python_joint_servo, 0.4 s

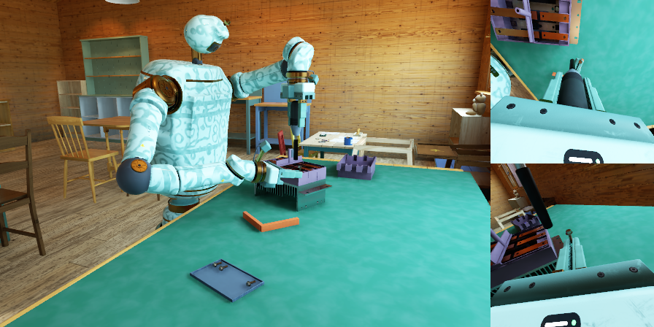R joints 36 52 -60 123 -11 -21 70, 494 -87 148, 70 69 -16, 70 -71 0, 4. L joints 116 0 -89 75 144 -116 -11, 480 -61 306, 0 -2 -100, 82 -57 1, 37. Torso joints 277. Base. Camera 800 -1144 445, -41 88 -23, 91 41 -1
right.servo_j([0.632, 0.908, -1.047, 2.144, -0.196, -0.363, 1.228])
right.gripper.move(0.004)
left.servo_j([2.024, 0.002, -1.551, 1.310, 2.516, -2.021, -0.187])
left.gripper.move(0.037)
torso.move(0.277)
base.move(0.000, 0.000, 0.000)

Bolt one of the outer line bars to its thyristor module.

right.servo_j([0.631, 0.908, -1.047, 2.144, -0.196, -0.363, 1.228])
right.gripper.move(0.000)
left.servo_j([1.997, -0.058, -1.540, 1.194, 2.498, -2.048, -0.267])
left.gripper.move(0.027)
